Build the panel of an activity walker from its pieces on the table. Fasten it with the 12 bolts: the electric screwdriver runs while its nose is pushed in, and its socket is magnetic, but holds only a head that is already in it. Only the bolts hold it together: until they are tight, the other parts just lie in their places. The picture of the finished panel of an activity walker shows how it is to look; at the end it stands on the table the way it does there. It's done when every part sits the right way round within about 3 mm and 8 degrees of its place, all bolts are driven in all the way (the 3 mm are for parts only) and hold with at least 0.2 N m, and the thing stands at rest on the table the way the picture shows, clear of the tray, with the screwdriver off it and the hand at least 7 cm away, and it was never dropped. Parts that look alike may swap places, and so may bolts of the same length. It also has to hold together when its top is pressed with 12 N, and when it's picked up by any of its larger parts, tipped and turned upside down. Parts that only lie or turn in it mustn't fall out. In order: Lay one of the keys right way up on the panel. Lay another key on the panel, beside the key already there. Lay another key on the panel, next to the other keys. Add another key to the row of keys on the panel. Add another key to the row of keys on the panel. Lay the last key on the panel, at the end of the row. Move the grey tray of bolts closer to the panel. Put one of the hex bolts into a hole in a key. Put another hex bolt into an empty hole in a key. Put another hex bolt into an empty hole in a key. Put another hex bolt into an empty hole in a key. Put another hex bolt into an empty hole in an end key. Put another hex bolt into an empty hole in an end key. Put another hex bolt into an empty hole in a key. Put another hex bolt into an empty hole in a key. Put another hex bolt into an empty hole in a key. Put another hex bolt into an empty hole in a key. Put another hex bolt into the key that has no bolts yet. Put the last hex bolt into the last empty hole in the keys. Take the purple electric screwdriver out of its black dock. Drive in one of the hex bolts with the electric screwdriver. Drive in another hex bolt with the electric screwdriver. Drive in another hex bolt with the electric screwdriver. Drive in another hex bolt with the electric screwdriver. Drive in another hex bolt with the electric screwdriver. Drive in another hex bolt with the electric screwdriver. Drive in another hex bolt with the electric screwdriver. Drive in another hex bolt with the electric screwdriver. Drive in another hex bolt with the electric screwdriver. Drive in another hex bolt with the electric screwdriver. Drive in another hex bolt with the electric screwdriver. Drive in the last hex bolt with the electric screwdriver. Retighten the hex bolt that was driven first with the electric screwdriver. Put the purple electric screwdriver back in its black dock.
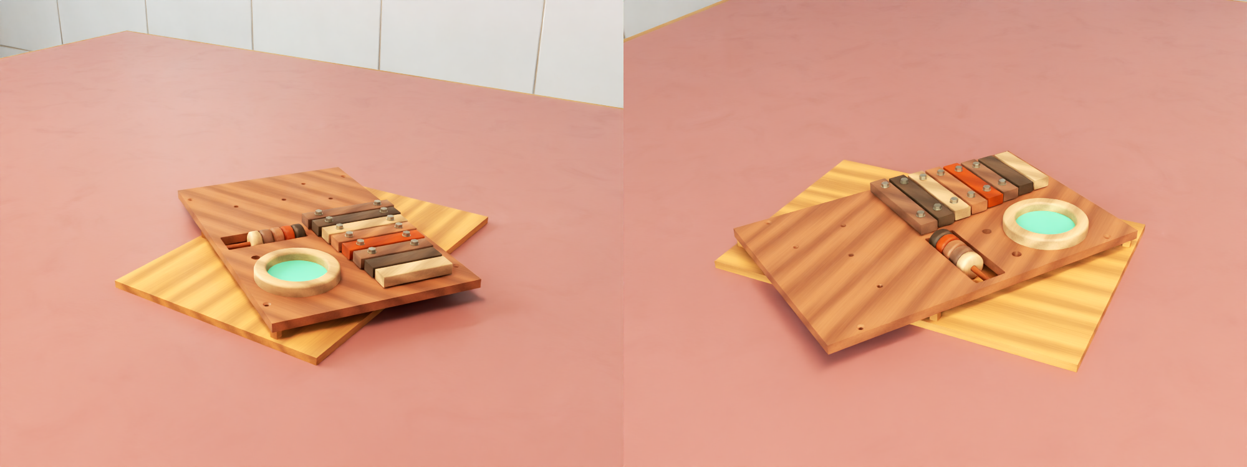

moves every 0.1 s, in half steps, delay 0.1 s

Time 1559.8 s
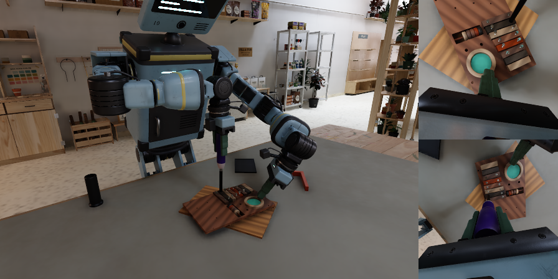C518 R507571435502600501548500412034e436515403 L539607423447585506512501599000e560548496

R502510499
hold
hold
hold
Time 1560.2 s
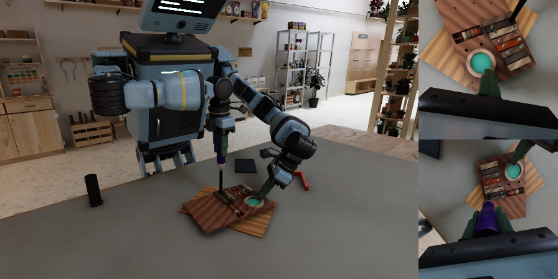C518 R507572435502600502548501412034e436516403 L539607423447585506512501599000e560548496

hold
hold
hold
hold
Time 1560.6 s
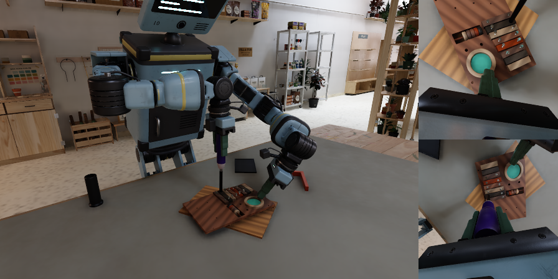C518 R507572435502600502548501412034e436516403 L539607423447585506512501599000e560548496

R500508497
hold
hold
R500510500
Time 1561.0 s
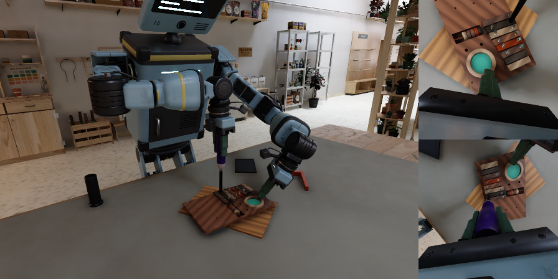C518 R507572435502600502548501412034e436516403 L539607423447585506512501599000e560548496

hold
hold
R502506499
R502502499
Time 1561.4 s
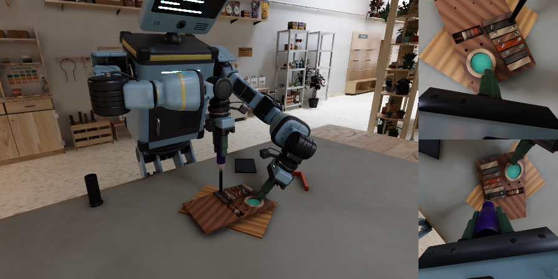C518 R507572435502600501548500412034e436516403 L539607423447585506512501599000e560548496

R502500499
R502500499
hold
R500500500
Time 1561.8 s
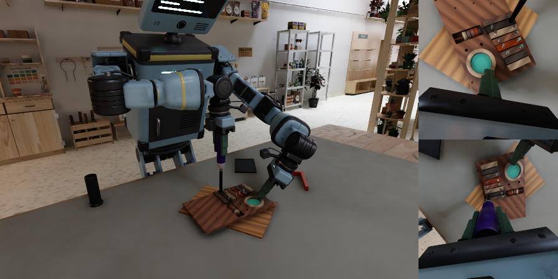C518 R507571435502600502548501412034e436515403 L539607423447584506512501599000e560548496

hold
hold
hold
hold
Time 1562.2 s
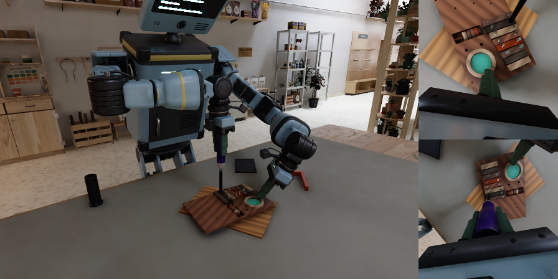C518 R507571435502600501548500412034e435515403 L539607423447584506512501599000e560548496

hold
hold
hold
R502500499
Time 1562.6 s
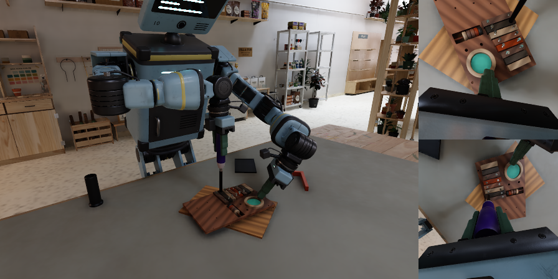C518 R507571435502600501548500412034e435515403 L539607423447584506512501599000e560548496

hold
hold
hold
hold
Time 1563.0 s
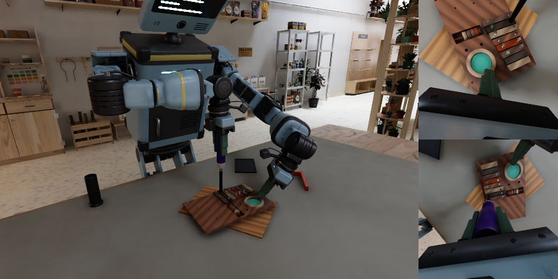C518 R507571435502600502548500412034e436515403 L539607423447584506512501599000e560548496

hold
hold
hold
hold
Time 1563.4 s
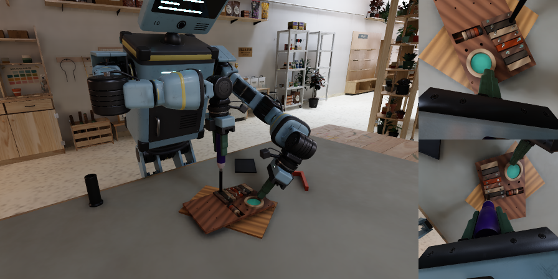C518 R507571435502600501548500412034e436515403 L539607423447584506512501599000e560548496

hold
hold
hold
hold
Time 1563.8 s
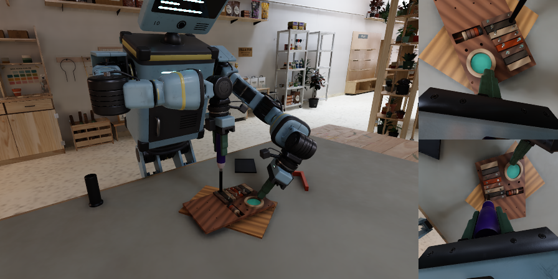C518 R507571435502600501548500412034e436515403 L539607423447584506512501599000e560548496

hold
hold
hold
hold
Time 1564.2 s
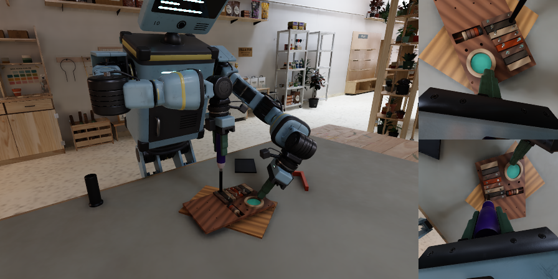C518 R507571435502600501548500412034e436515403 L539607423447584506512501599000e560548496

hold
hold
hold
hold
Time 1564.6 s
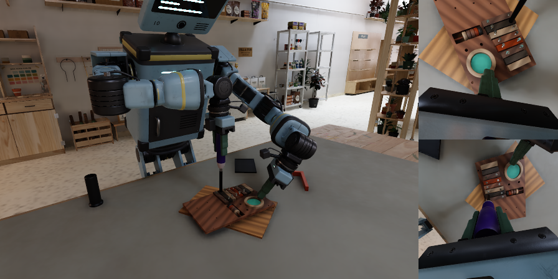C518 R507571435502600501548500412034e436515403 L539607423447584506512501599000e560548496

hold
hold
hold
hold
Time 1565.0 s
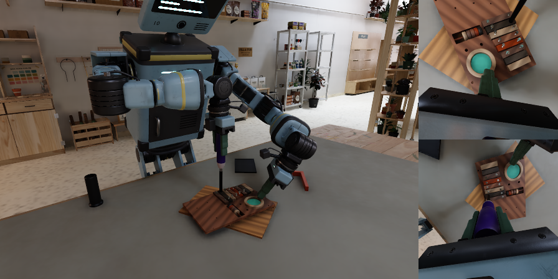C518 R507571435502600501548500412034e436515403 L539607423447584506512501599000e560548496

hold
hold
hold
hold
